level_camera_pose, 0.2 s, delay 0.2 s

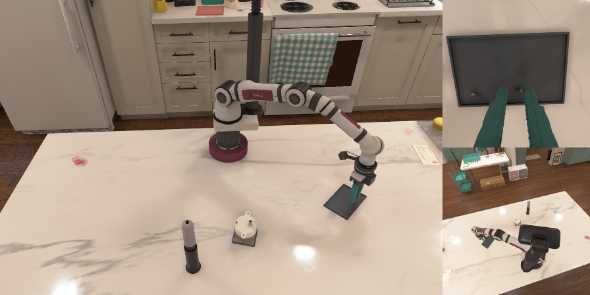R 464 927 816, 0 100 0, 78 0 62, 21. Camera 964, -1 64 77, 100 2 0
R616732454500600500578500562021

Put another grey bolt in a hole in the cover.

R616738455500600500577500564020
